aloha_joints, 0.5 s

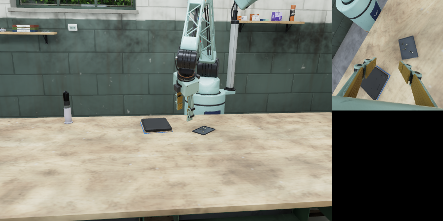R joints 34 35 112 -7 60 49, 465 -344 112, -43 16 -89, 89 24 -39, 90. Torso joints 11. Base. Camera 1873 -915 580, -91 30 -29, 31 95 2
[0.600, 0.614, 1.956, -0.127, 1.040, 0.853, 0.51, 0.011, 0.000, 0.000, 0.000]

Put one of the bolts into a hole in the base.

[0.527, 0.683, 1.882, -0.145, 1.171, 0.577, 0.51, 0.011, 0.000, 0.000, 0.000]
